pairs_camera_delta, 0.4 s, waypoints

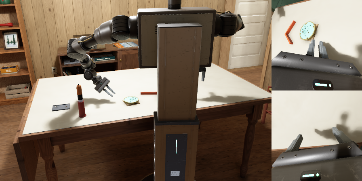R 423 -69 1735, 3 92 39, 93 -16 32, 103. L -160 24 1715, 76 65 -4, -65 75 -13, 14. Base. Camera 1509, -3 -92 -39

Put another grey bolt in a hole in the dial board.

R: position x=+0 y=+0 z=+0 | L: position x=-81 y=+3 z=-3 rotation rx=+25.8 ry=+17.0 rz=+12.1 | base forward=+0 left=+0 turn_left=+0.0
